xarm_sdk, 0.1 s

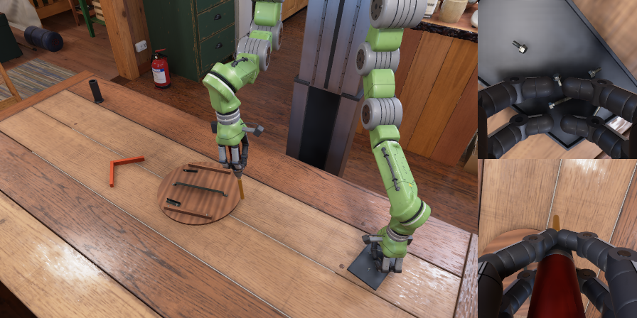R 528 -19 1046, -2 14 -99, 97 25 2, 0, tips 20 -5 145, 18 6 145, -18 8 145, -18 -11 146. L 399 430 763, 0 -1 -100, -83 -55 0, 5, tips 18 11 131, 18 -11 131, -18 -10 131, -18 11 130. Base. Camera 1107 384 1710, -61 -42 -68, -56 83 0
right.set_servo_cartesian([527.9, -19.0, 1046.2, 179.1, -7.9, 104.4])
right.set_gripper_position(0)
right.move_thumb(19.5, -5.3, 145.4)
right.move_index(18.4, 6.2, 145.2)
right.move_middle(-18.4, 8.3, 145.4)
right.move_ring(-18.4, -10.7, 145.8)
left.set_servo_cartesian([398.8, 429.8, 762.6, 179.7, -0.6, -56.5])
left.set_gripper_position(36)
left.move_thumb(18.1, 10.7, 130.8)
left.move_index(18.4, -10.6, 130.5)
left.move_middle(-18.4, -10.3, 130.6)
left.move_ring(-18.4, 10.8, 130.3)
base.move(0.0, 0.0, 0.0)

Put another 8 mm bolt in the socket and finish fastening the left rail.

right.set_servo_cartesian([527.9, -19.0, 1047.1, 179.1, -7.9, 104.4])
right.move_thumb(18.0, 3.4, 141.3)
right.move_index(18.4, -6.7, 138.9)
right.move_middle(-18.4, -5.1, 138.6)
right.move_ring(-18.4, 3.5, 139.3)
left.set_servo_cartesian([399.0, 430.0, 762.8, 179.9, -0.6, -56.6])
left.set_gripper_position(29)
left.move_thumb(18.1, 9.2, 130.8)
left.move_index(18.4, -9.7, 130.5)
left.move_middle(-18.4, -9.3, 130.6)
left.move_ring(-18.4, 10.4, 130.4)
